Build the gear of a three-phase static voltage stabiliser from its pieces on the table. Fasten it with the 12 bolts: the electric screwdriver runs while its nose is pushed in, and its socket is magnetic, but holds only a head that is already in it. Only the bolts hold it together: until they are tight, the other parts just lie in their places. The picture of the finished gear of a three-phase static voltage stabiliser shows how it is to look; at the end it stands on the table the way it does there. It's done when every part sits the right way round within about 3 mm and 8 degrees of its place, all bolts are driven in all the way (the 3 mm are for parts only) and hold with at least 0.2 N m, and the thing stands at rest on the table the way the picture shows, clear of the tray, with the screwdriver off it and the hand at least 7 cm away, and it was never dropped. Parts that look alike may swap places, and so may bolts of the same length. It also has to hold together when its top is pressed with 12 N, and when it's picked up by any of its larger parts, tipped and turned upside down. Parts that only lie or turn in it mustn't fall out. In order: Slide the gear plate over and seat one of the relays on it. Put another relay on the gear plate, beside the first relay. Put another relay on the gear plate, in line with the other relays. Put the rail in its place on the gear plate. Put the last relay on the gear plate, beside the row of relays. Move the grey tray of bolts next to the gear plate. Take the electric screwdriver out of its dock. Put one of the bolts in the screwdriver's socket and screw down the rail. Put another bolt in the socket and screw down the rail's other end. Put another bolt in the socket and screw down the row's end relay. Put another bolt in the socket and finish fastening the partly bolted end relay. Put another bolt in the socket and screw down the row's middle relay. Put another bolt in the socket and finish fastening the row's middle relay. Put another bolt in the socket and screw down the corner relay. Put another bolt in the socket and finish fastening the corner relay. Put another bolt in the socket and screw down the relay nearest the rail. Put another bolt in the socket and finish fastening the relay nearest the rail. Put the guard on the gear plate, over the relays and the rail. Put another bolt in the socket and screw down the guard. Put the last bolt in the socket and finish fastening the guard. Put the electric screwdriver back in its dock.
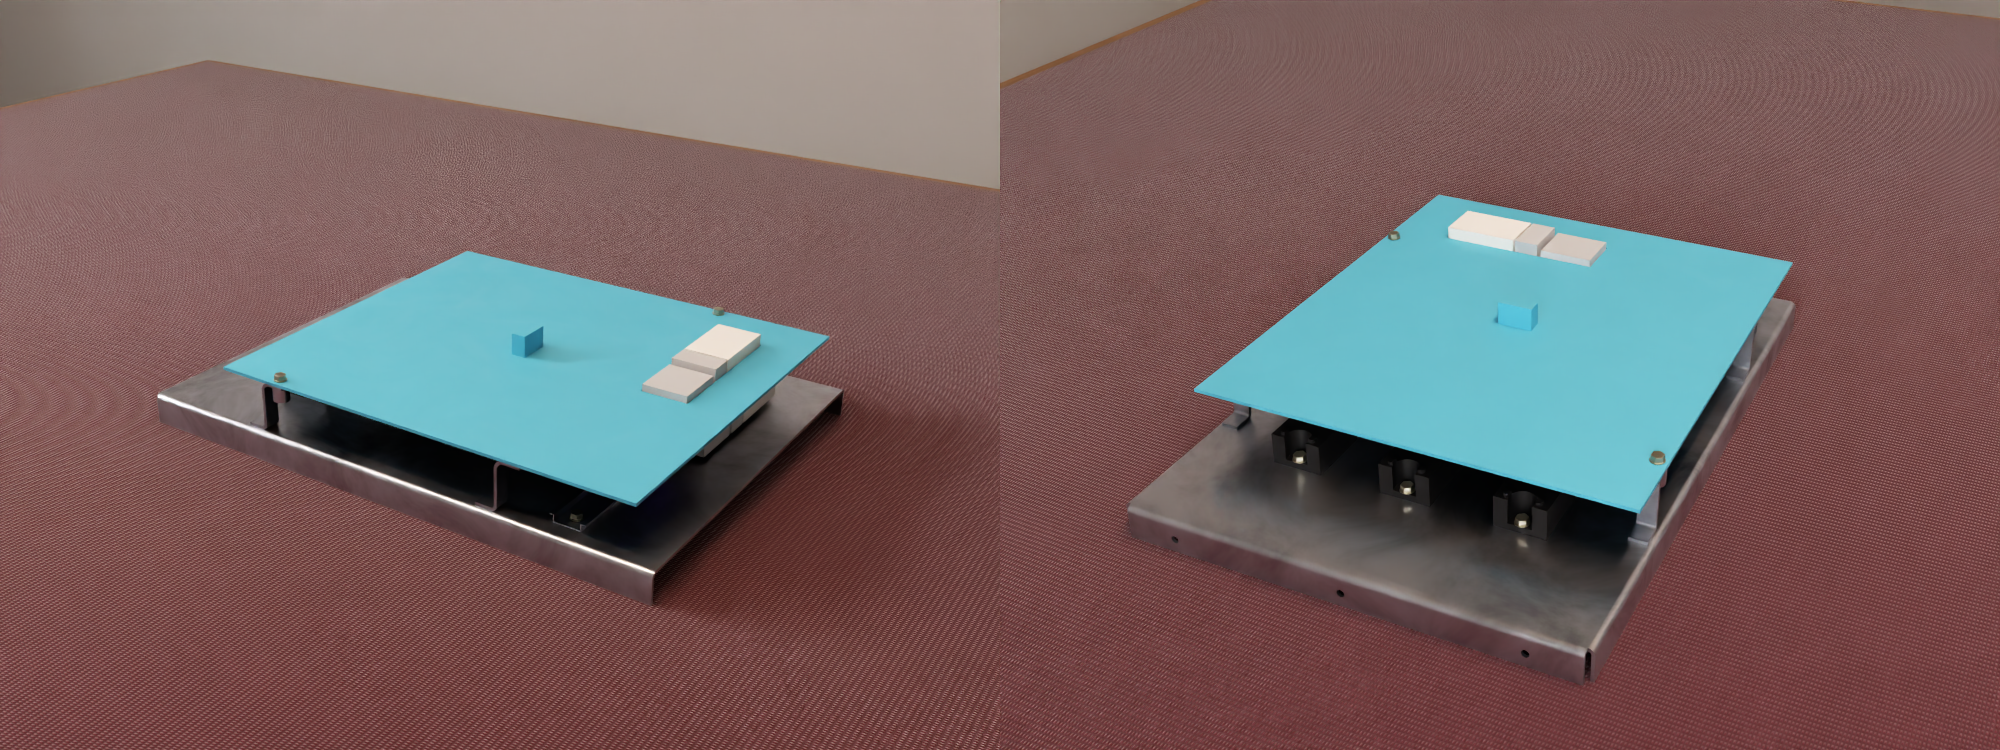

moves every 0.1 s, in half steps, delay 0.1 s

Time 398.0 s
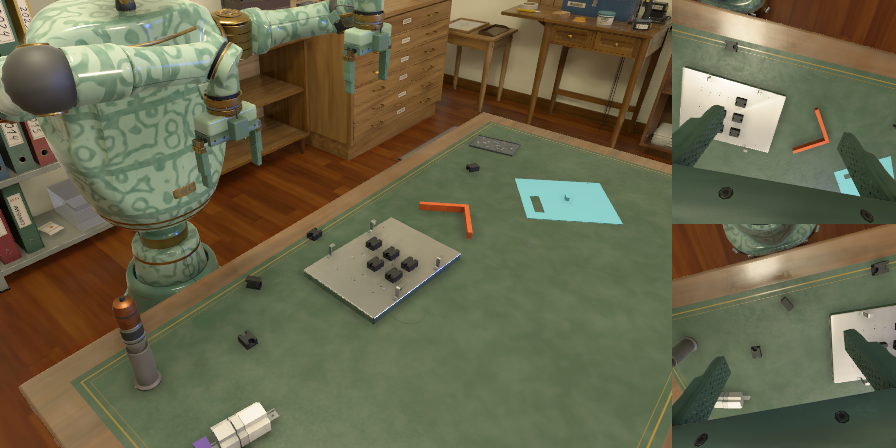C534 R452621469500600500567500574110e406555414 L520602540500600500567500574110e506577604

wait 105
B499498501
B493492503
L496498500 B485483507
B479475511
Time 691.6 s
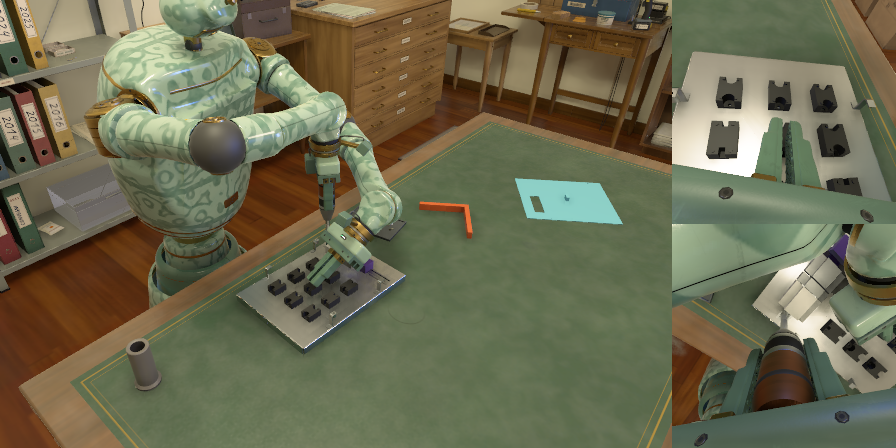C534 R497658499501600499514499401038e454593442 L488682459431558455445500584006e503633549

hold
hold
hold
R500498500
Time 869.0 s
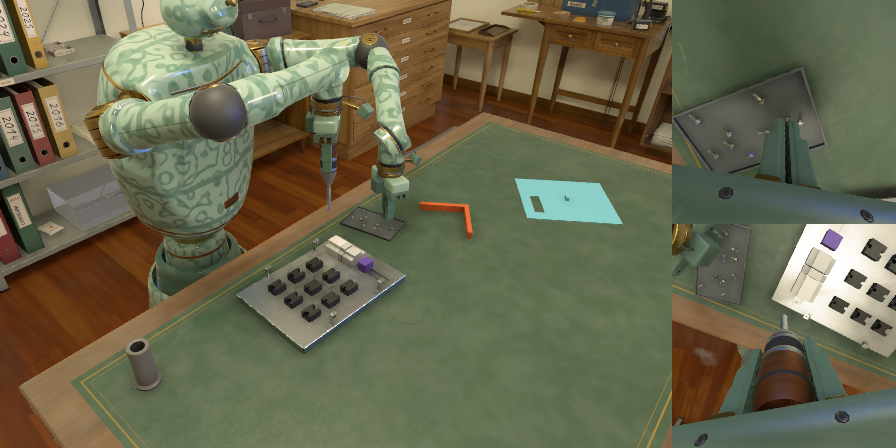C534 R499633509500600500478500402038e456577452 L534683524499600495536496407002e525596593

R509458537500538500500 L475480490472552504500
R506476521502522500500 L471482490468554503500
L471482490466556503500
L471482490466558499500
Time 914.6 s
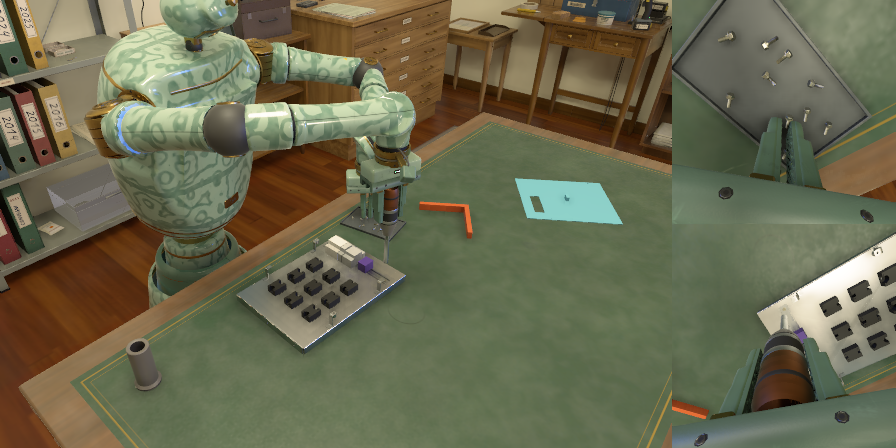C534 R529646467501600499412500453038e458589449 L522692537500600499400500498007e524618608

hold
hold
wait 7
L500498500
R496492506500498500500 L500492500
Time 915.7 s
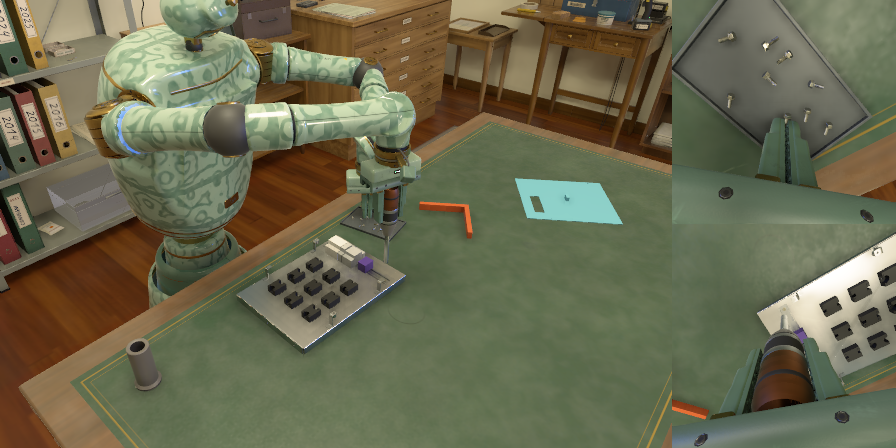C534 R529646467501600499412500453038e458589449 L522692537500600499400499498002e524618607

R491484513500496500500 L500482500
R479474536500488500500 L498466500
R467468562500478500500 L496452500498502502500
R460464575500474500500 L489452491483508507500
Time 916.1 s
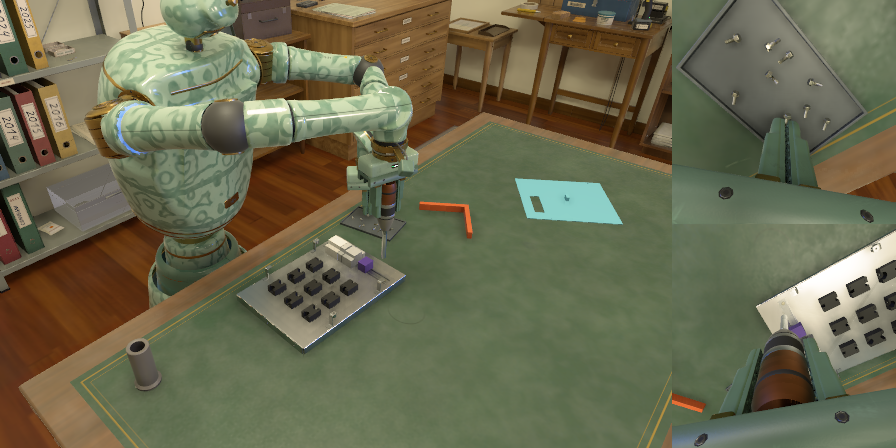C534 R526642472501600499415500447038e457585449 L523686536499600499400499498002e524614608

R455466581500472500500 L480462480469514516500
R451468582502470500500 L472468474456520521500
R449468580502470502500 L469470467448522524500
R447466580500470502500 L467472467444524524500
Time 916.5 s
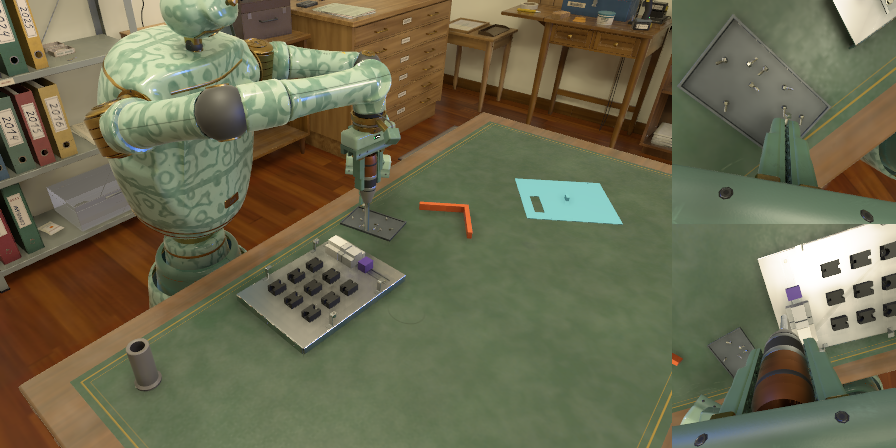C534 R516636490501600499429501430038e455579450 L518678532486596474401489512002e521618619

R445466584500470500500 L467472467442524521500
R447468582502472500500 L465472467440522521500
R452468578502472502500 L465474467438518519500
R465474561500478502500 L468478469437516515500
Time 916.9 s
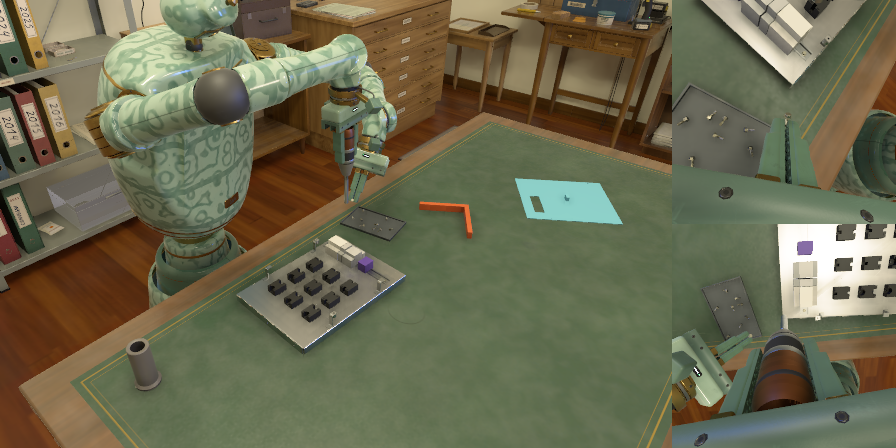C534 R505629508501600500446501416038e456574455 L510672524464573442408483535002e516628628

R477482542500486500500 L470480472435514513500
R488490521 L472480472437512513500
L472482472443510511500
L480486478455506508500
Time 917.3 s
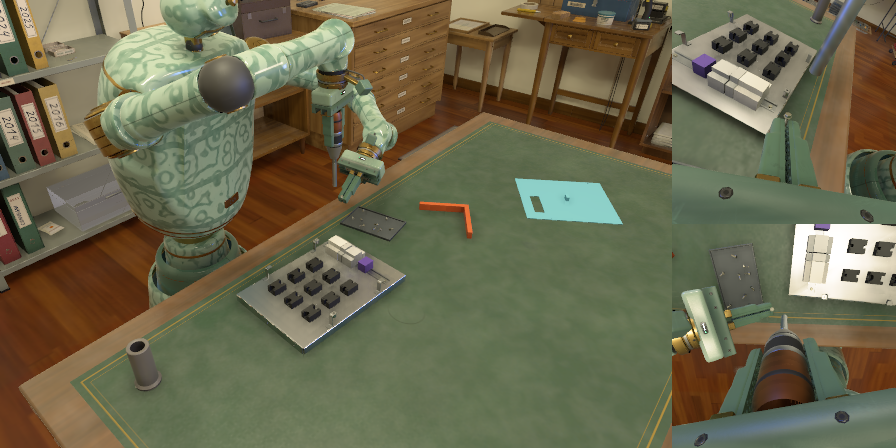C534 R501626516501600500454500411038e457572458 L504667518451535420414494550002e509641630

L487492489469502506500
R498496502 L492496495486502503500
hold
L498500500
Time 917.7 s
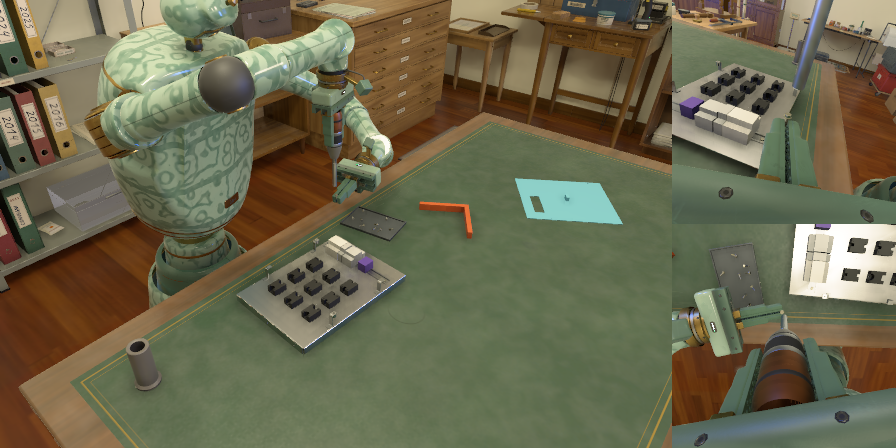C534 R501626516501600500454500411038e457572458 L502665516448518417415500553002e506647629

hold
hold
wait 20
L496496500494500504500
L492492497485500509500
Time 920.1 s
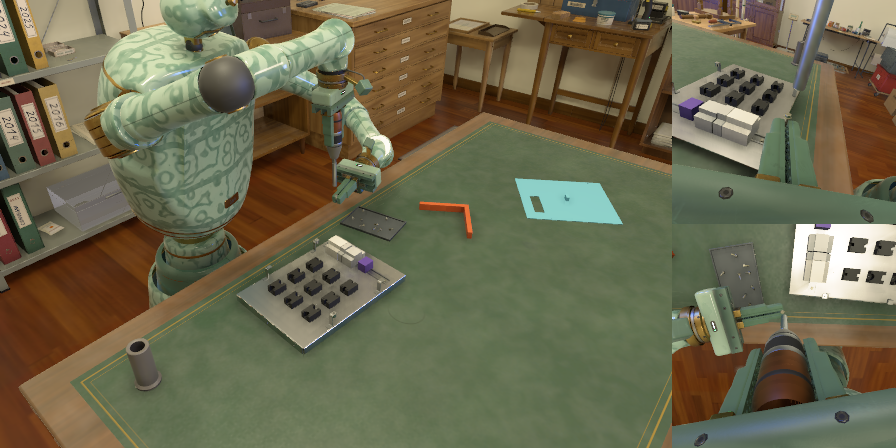C534 R501626516501600500454500411038e457572458 L502666516448518417415500553002e505647629

L492486495479500512500
L494478496475500516500
L496476498477500514500
L498480500483500509500
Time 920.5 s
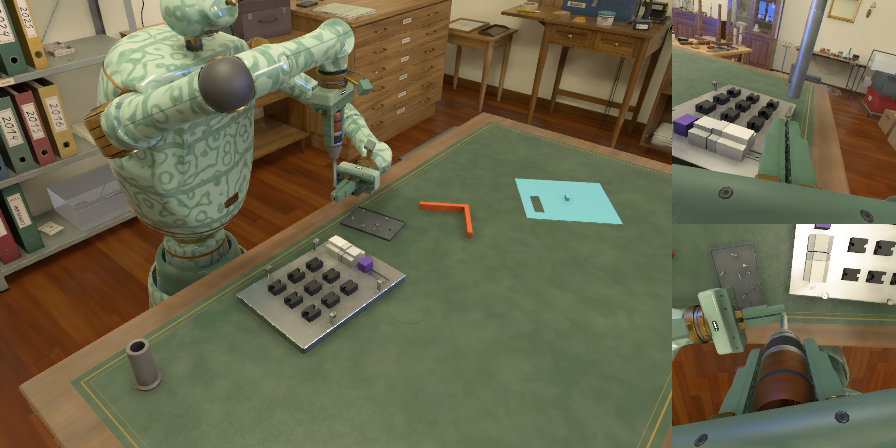C534 R501626516501600500454500411038e457572458 L501662515447499415415500553002e501654628

L498484502492500505500
L496488500
L496492500
L496496498
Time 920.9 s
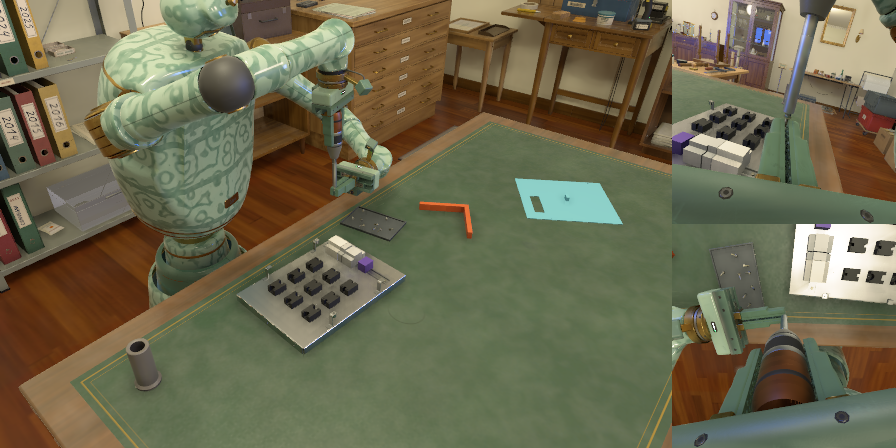C534 R501626516501600500454500411038e457572458 L500659515447492415415500553002e500655627

hold
L498498498502500498500
L498498500506500495500
L500498502517500489500
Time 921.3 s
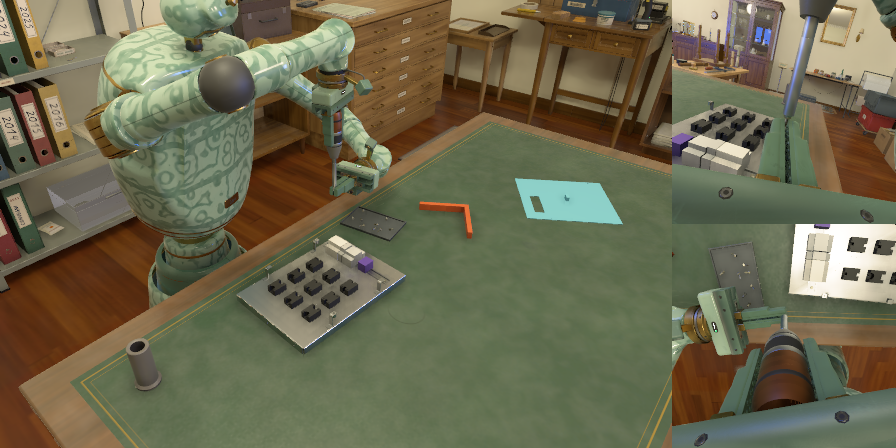C534 R501626516501600500454500411038e457572458 L500659515447494415415500553002e501654628

L500498504525500486500
L502498504527500484500
R500498502500514498500 L502496504521500486500
R500498502500544498500
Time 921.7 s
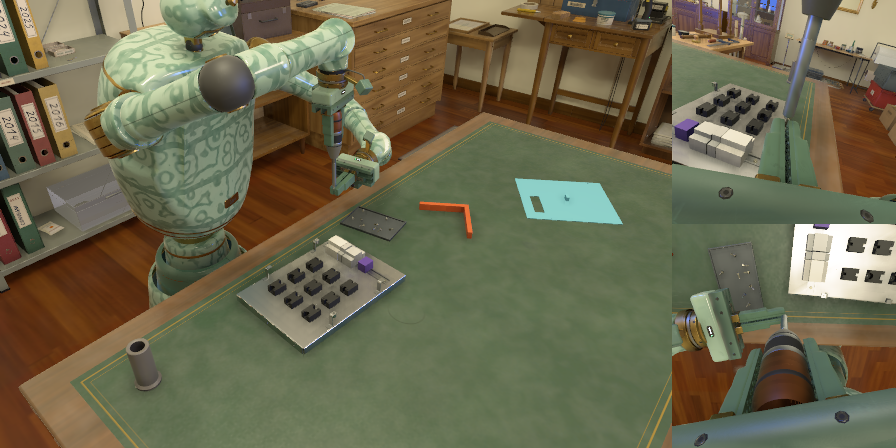C534 R501626516501600499453500412038e457572459 L501659516448515416415500553002e507645630

R498498500500570500500 L498498502
R500498500500578498500
R500496500500578498500
R500496500500578500500
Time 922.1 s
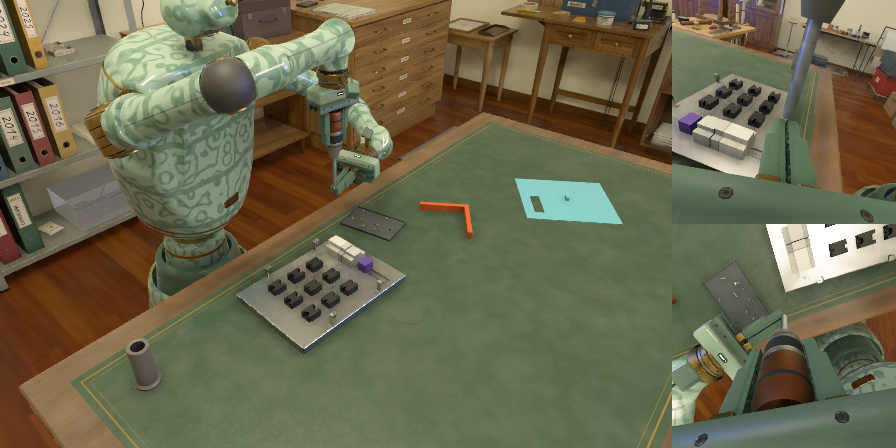C534 R501626516500600499415500447038e457573458 L501659516448517416415500553001e507644630

R500496500500578500500
R500496502498578498500
R500496502498562498500
R500496500500530498500
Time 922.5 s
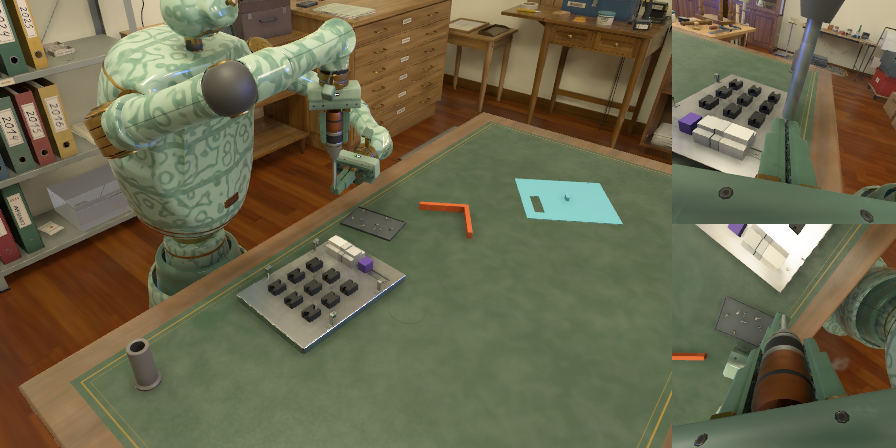C534 R501626516500600499400500503038e458575459 L501659516448517416415500553001e507644630

hold
hold
hold
hold
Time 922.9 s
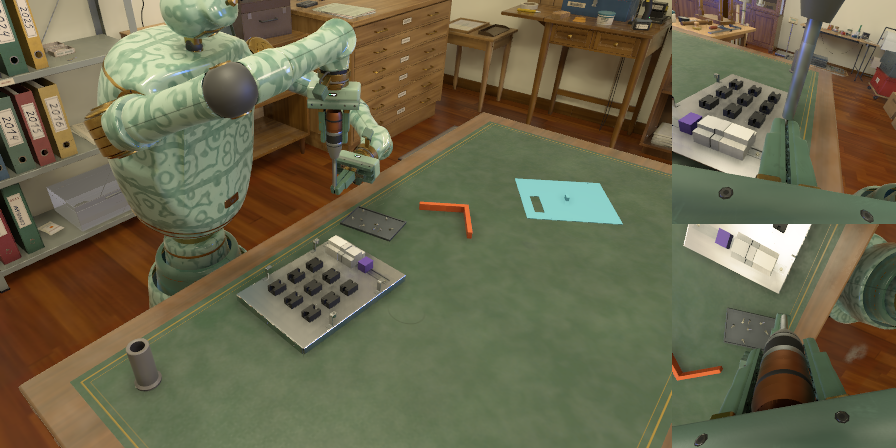C534 R501626516500600499401500510038e458575458 L501659516448517416415500553001e507644630

hold
hold
hold
hold
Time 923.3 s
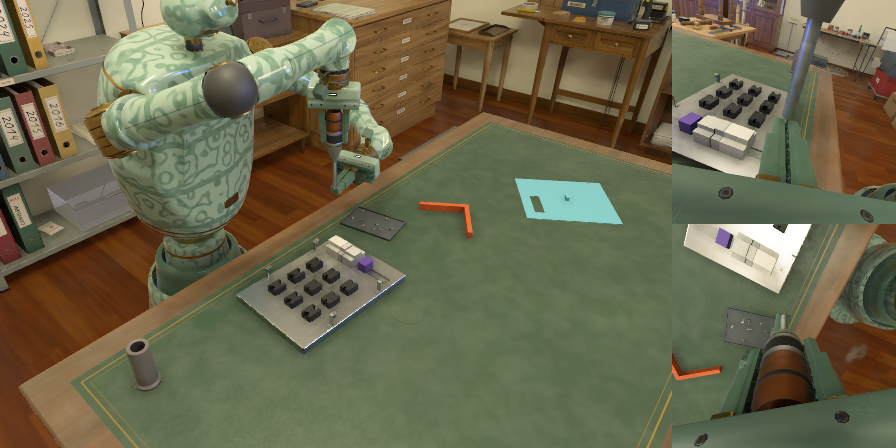C534 R501626516500600499401500510038e458575458 L501659516448517416415500553001e507644630

hold
hold
hold
hold
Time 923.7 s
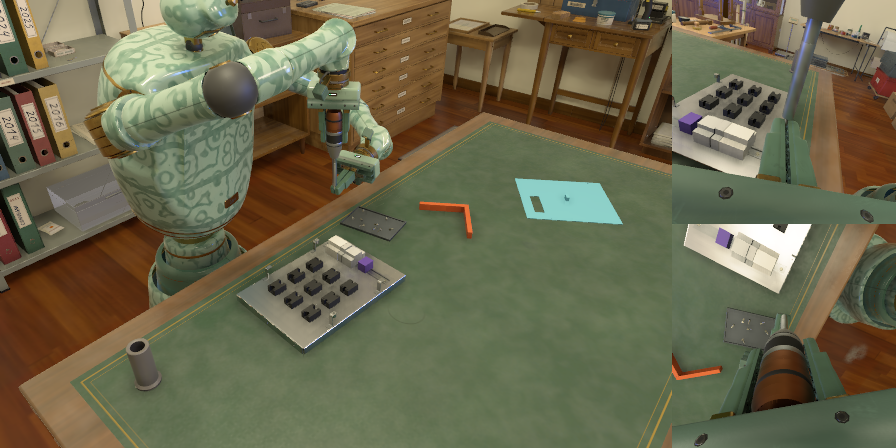C534 R501626516500600499401500510038e458575458 L501659516448517416415500553001e507644630

hold
L498500500502500500514
L498500500502500500510
hold
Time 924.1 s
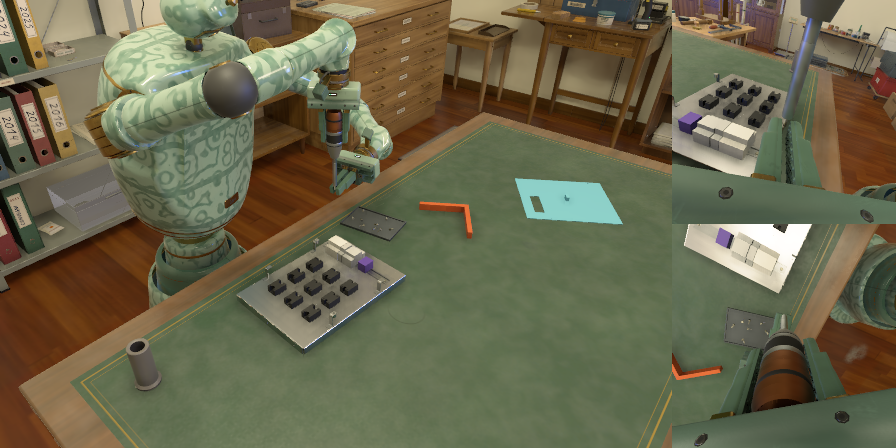C534 R501626516500600499401501510038e458575458 L501659516448518416415500553015e507644630

hold
L500498504
L503502512
R498494502 L511506519500500498500
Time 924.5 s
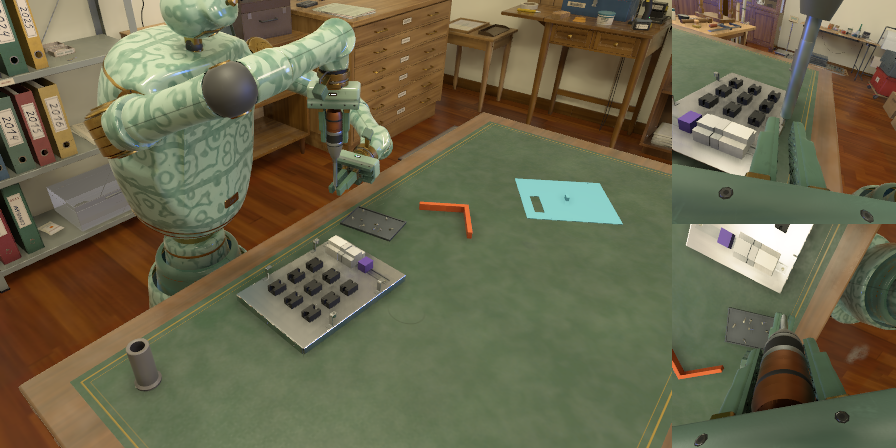C534 R501626516501600499401501510038e458575458 L501659516448518416415500553011e506644631

R498486500 L520510522502502498503
R496480494 L523512508506502496500
R494478479500496500500 L515512467513502491496
R489484459500490500500 L506512430519502485493e543484433
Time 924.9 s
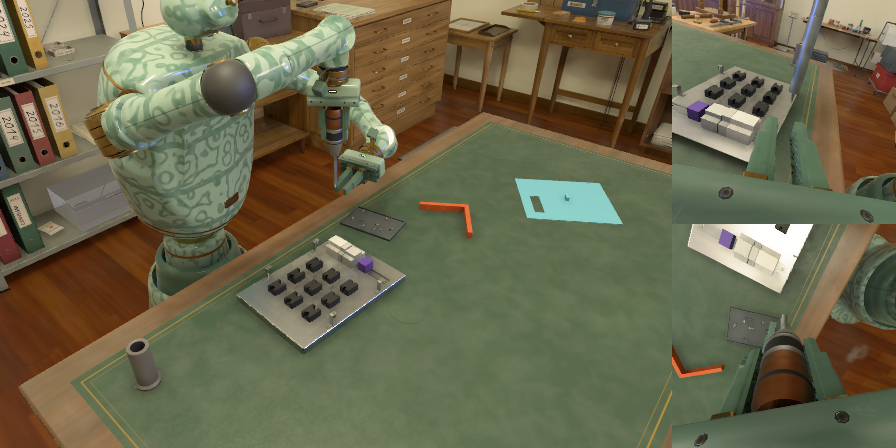C534 R501624515501600499400501510038e456573457 L505662519448522418415500553012e508643629

R486498431500486500500 L507514410523502484500
R481512412500482500500 L510516406526502482500
R481520406500480502500 L508516406526502482500
R481522406500480502500 L506516404524502482500
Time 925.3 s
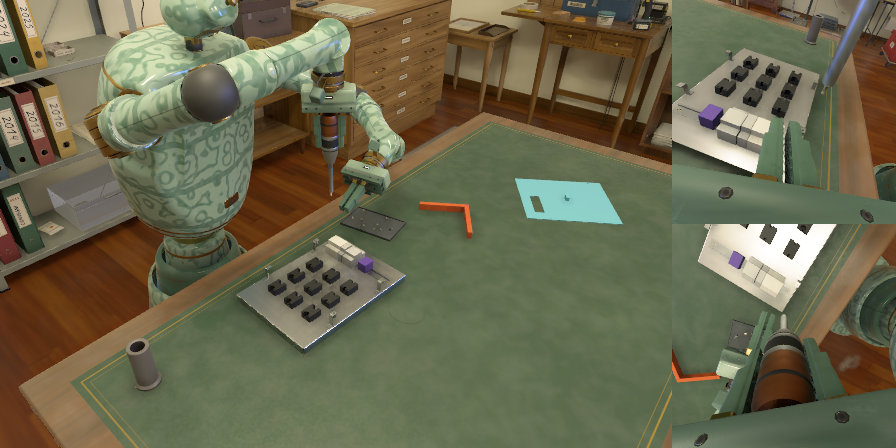C534 R498625499501600499400501498038e448574443 L507665499450542425417501556004e518638608

R481518408500480500500 L504514402523504484500
R481516410498480500500 L506512400525504484500
R483518408498480500500 L506512402526502482500
R484522404500480500500 L505514408524502482500
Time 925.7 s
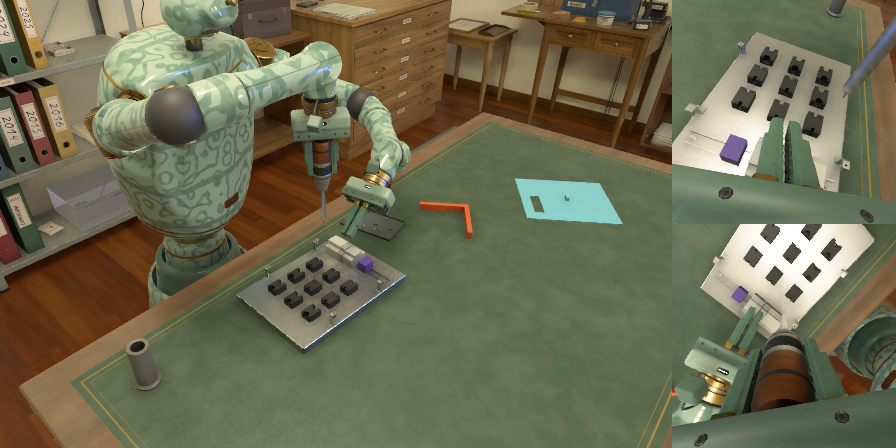C534 R494630478501600499402500482038e437577431 L508669477453561436419500559004e520630580

R482524404500480500500 L503520418519502485500
R481522406498480500500 L499528434515502489500
R483520406498480500500 L493538459509500493500
R485520407500480500500 L492540479
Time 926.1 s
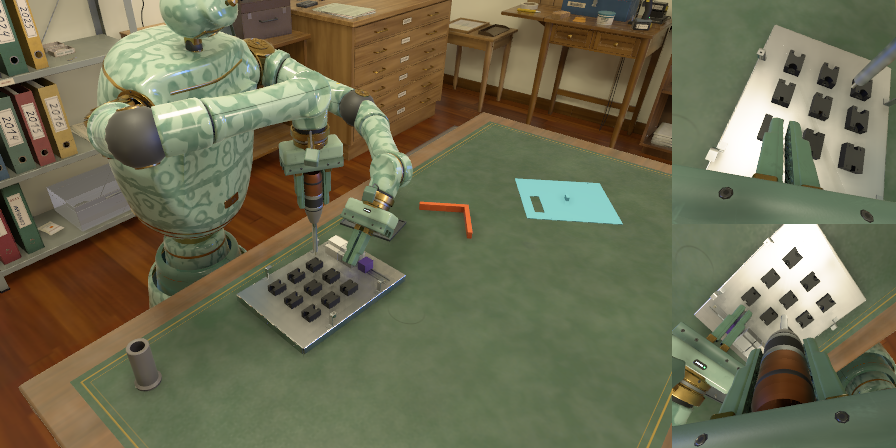C534 R490636457501600499406501467038e425581422 L508674460458573446421500561004e513626559

R485524415500480500500 L493534489
R488532429498484500500 L496520496
R490544455498490500500
R494548479 L500500500
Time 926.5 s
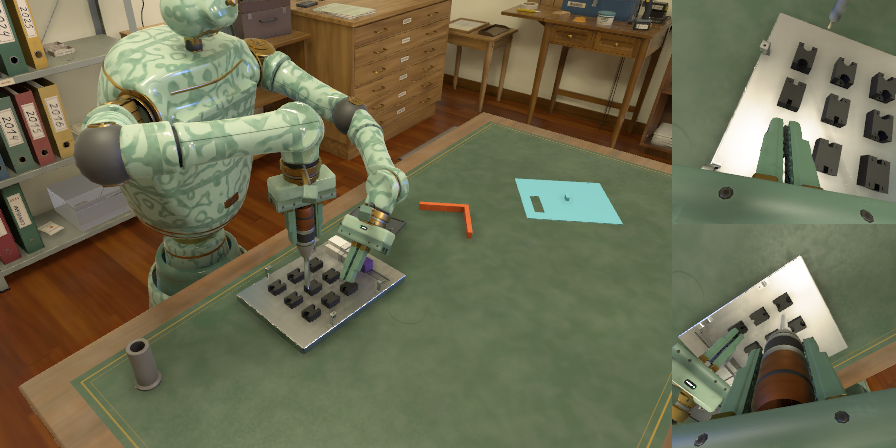C534 R487643439501600500411500454038e417586417 L507681458459573446420500561004e511628557

R498536496498498500500
R498520502
R498506502500500500500 L498498502
hold
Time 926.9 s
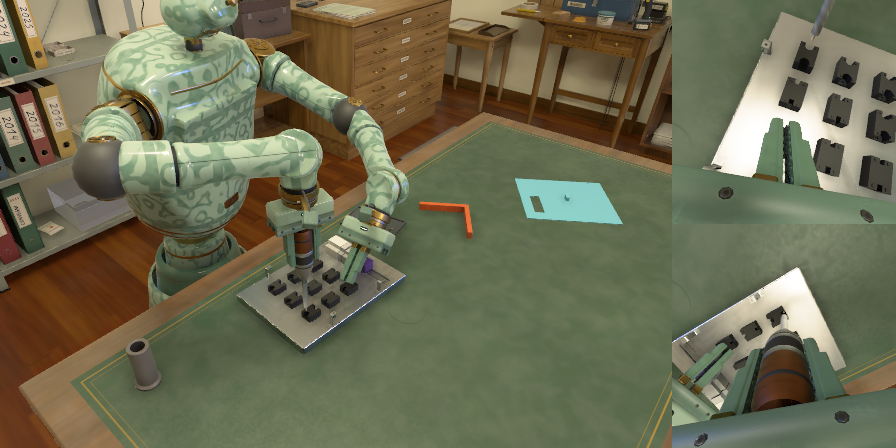C534 R486651438501600499412500453038e417589416 L507681458459573446420500560004e511628557

R500496502
hold
hold
L500502502
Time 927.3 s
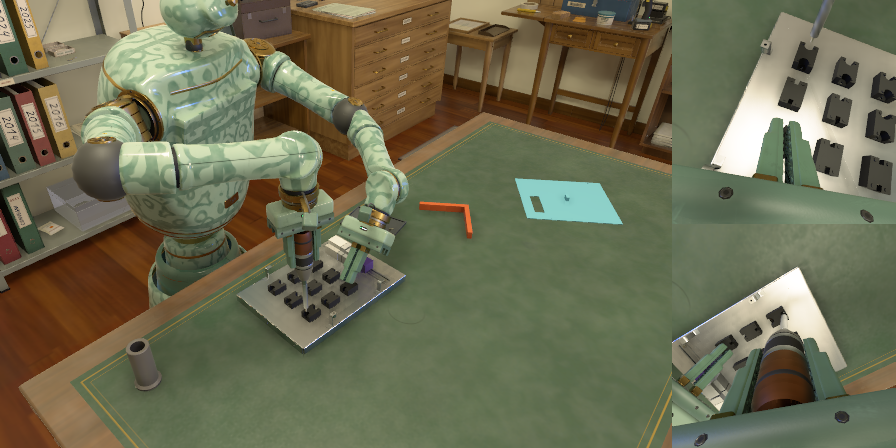C534 R487651438501600499412500453038e417589416 L507681458459573446420500560004e511629557

L500506502
L498506500
L498506500
L498508502
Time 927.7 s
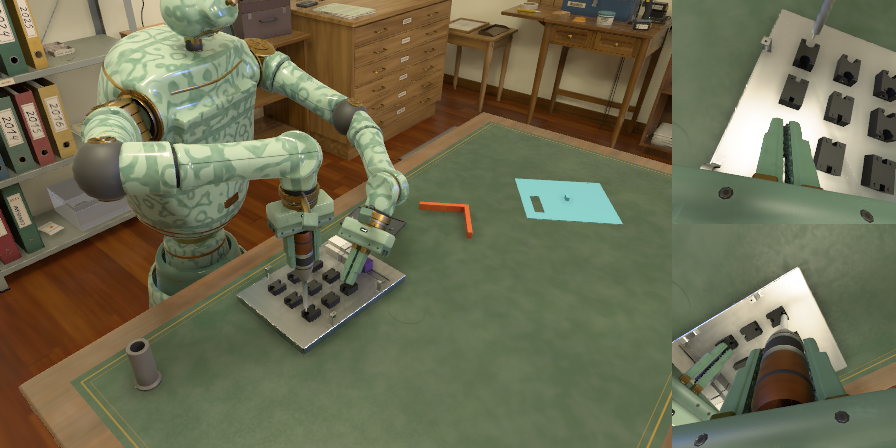C534 R487651438501600499412500453038e417589416 L507682458459573446420500560004e511629557

L498508502
L498510502
hold
hold
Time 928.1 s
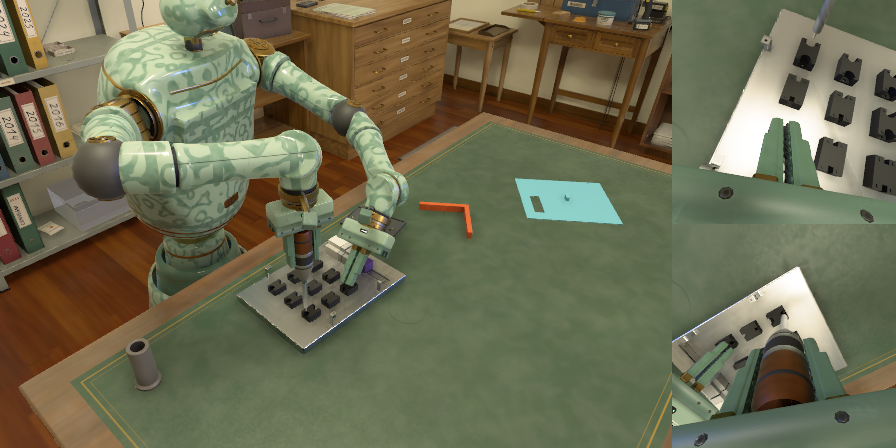C534 R486651438501600499412500453038e417589417 L507683458459573445420501560004e510630557

hold
hold
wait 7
R500498500
R500502500
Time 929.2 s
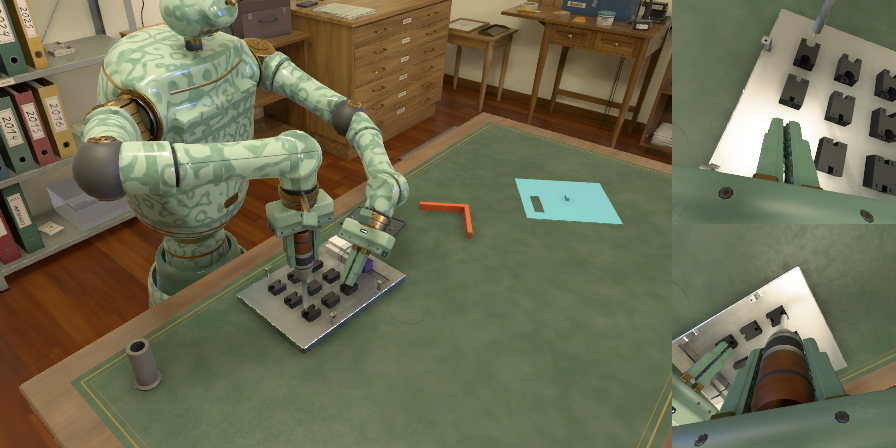C534 R486651438501600499412500453038e417589416 L507683458459573445420501560004e510630557

R498506500
R498508500
R500508500
R500506500
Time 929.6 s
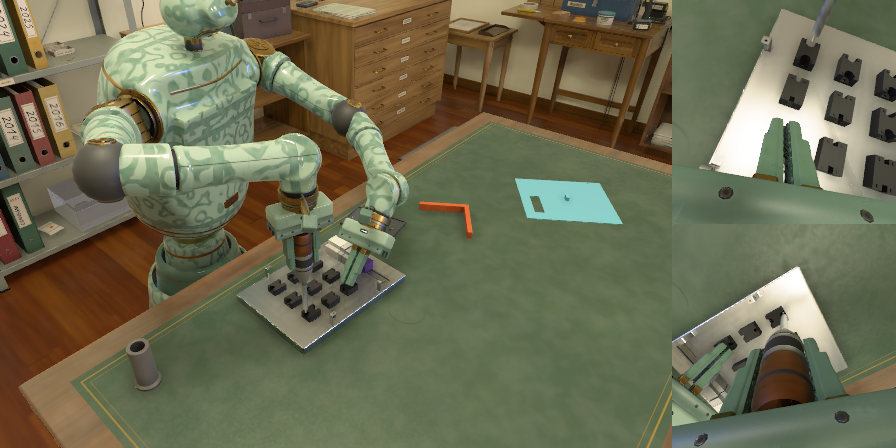C534 R486652438501600499412500453038e417590416 L507683458459573445420501560004e510630557

R500506502
R500506500
R500504498
R500504500
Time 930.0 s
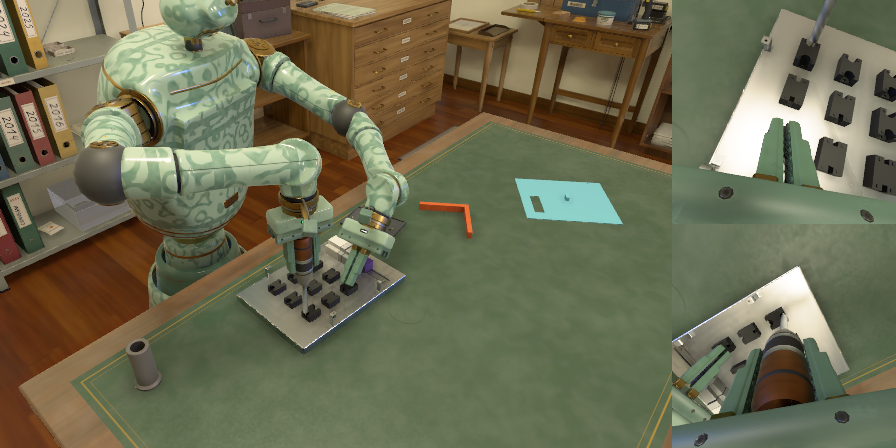C534 R486654438501600499412500453038e418591416 L507683458459573445420501560004e510630557

R500504500
R500502500
R502502500
R502506500
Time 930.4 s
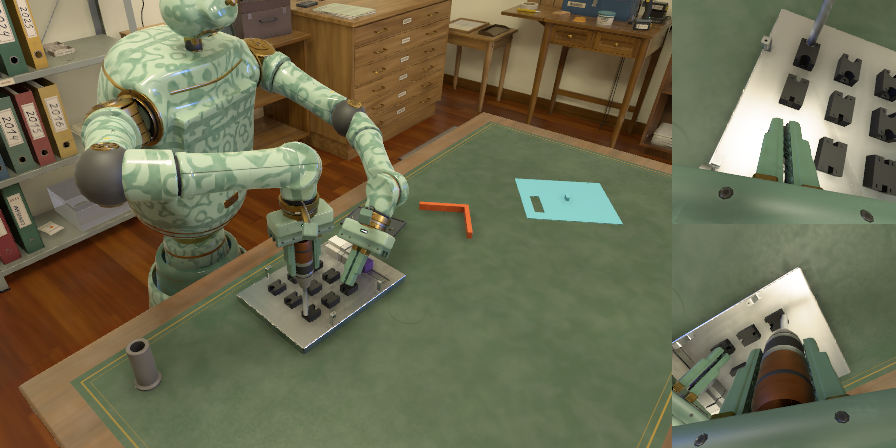C534 R486656438501600499412500453038e418592416 L507683458459573445420501560004e510630557

R500508500
R498506500
R500498500 L500500500500500500500
hold
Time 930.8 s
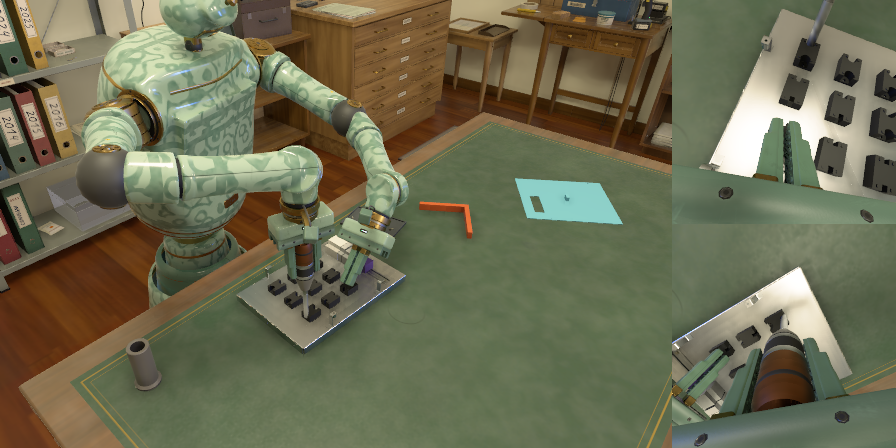C534 R487657438501600499412500453038e418593416 L507683458459573445420501560004e511630557

hold
hold
hold
hold
hold
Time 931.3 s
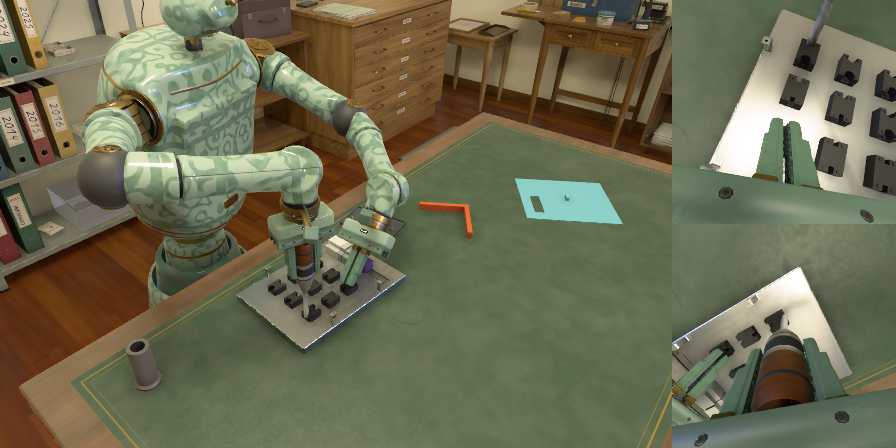C534 R487657438500600499412500453038e418593416 L507683458459573445420501560004e511630557

hold
R500500500
R500502500
R500506500
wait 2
R498506500
hold
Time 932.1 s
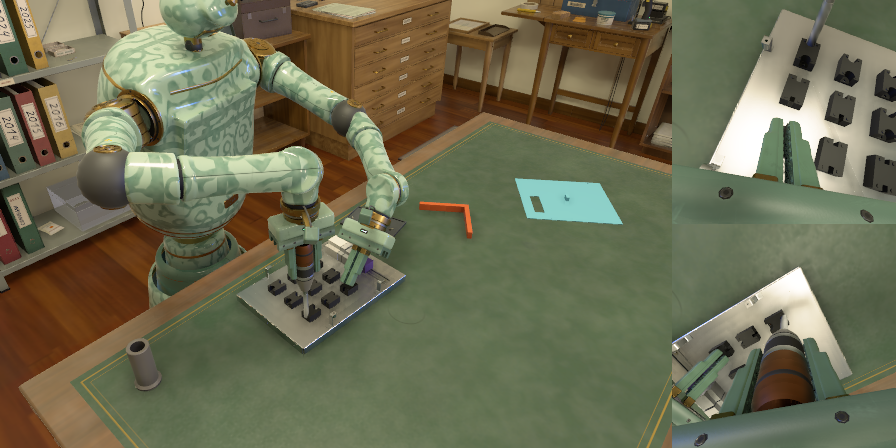C534 R487658438500600499412500453038e418593416 L507683458459573445420501560004e510630557

hold
hold
R500506500
hold
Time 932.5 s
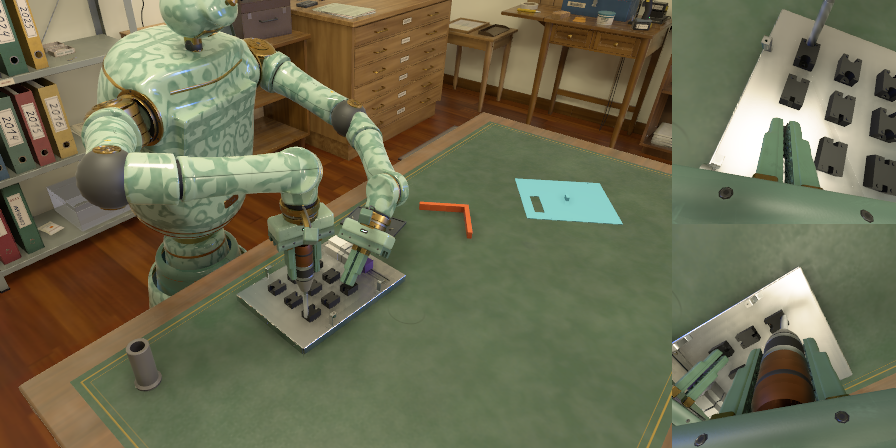C534 R487658438501600499412500453038e418593416 L507683458459573445420501560004e510630557

R500506500
hold
R500506500
hold
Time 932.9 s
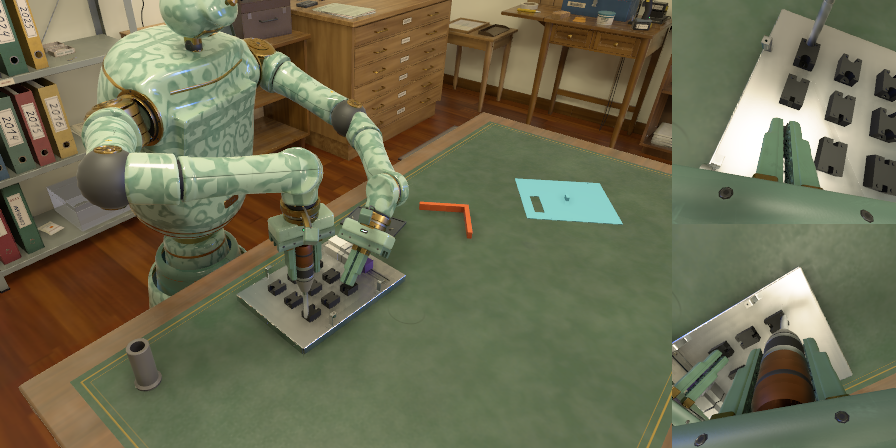C534 R487658438500600499412500453038e418593416 L507683458459573445420501560004e510630557

R500506500
hold
hold
hold
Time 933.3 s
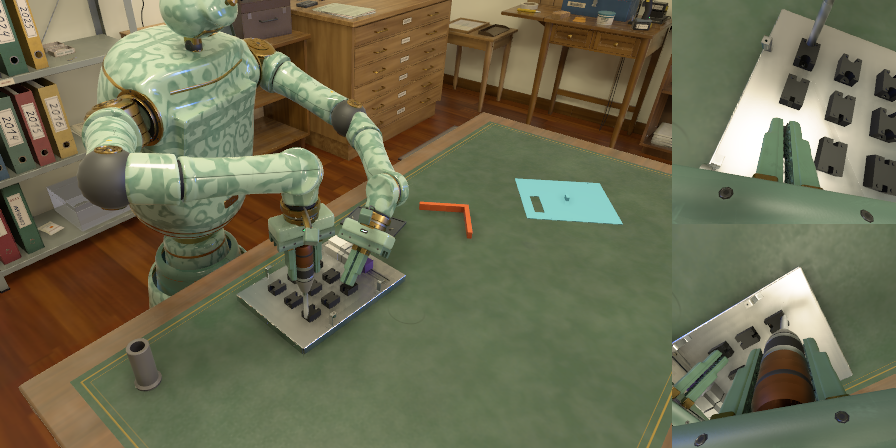C534 R487658438500600499412500453038e418593416 L507683458459573445420501560004e510630557

hold
Re495538494
hold
R498508498 L500502500
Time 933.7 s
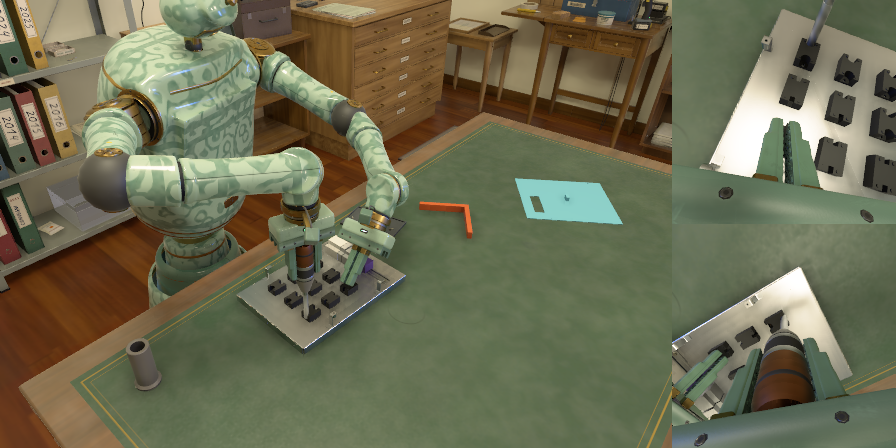C534 R487658438500600499412499453038e418597416 L507683458459573445420501560004e510629557

L500506500
L500508500
L500510500
R500508500
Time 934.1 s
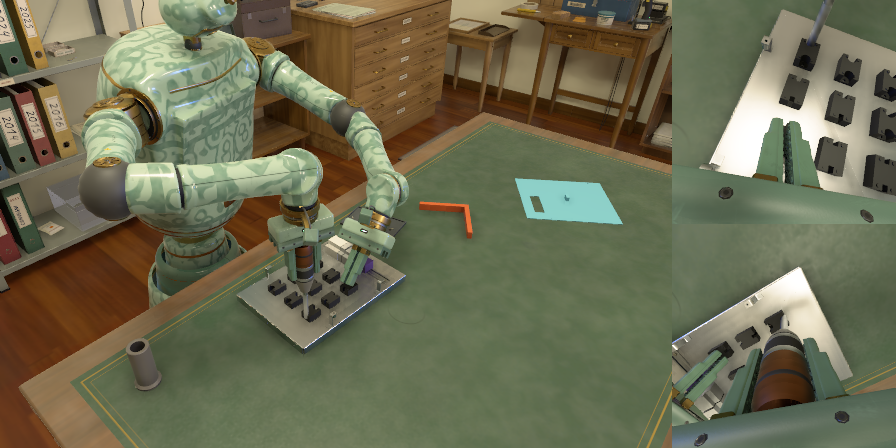C534 R487658438501600499412500453038e418598415 L507683458459572445420501560004e510630557

hold
hold
hold
hold
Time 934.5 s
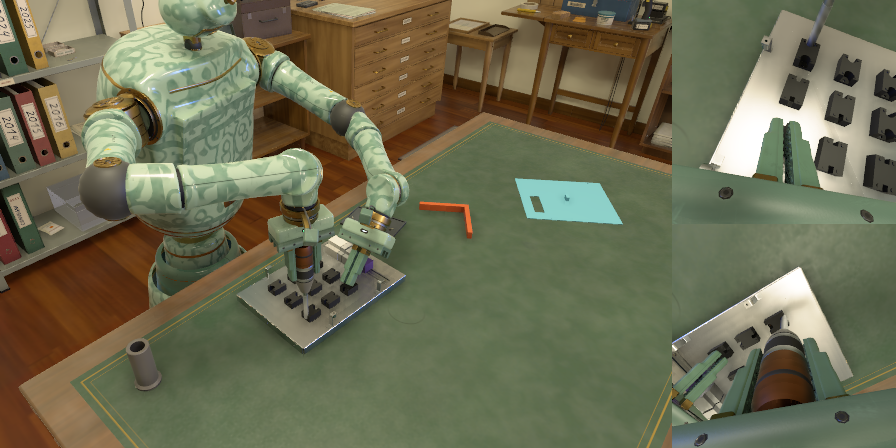C534 R487659438501600499412500453038e418598415 L507683458459572445420501560004e510630557

R500508498
hold
hold
hold
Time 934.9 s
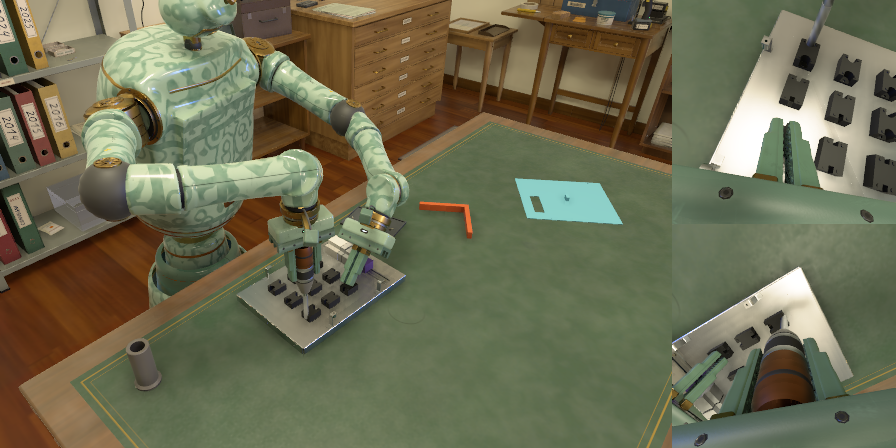C534 R487659438501600499412500453038e418598415 L507683458459572445420501560004e510630557

hold
R500508500
hold
hold
